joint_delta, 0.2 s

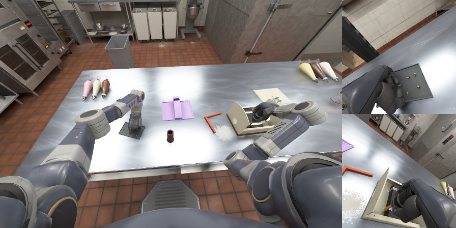R joints 39 31 18 93 19 -94 -41, 436 -513 151, 5 0 -100, 98 -17 5, 26, tips 15 28 123, 23 68 125, 6 71 125, -10 43 56, -21 42 51. L joints 7 64 -89 23 78 -106 -163, 494 217 -2, 0 18 -98, 100 -9 -2, 5, tips 18 -32 106, 18 -62 108, 6 -43 74, -10 -40 66, -22 -39 60. Torso joints 581. Base. Camera 107 -7 673, 59 -4 -80, -7 -100 0

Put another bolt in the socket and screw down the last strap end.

R499501499502499499502485t502529489i498488497m499482493r499500500l501499500 L497497500492500504496501t500500501i500500500m500500500r500499499l500500500 B500500500
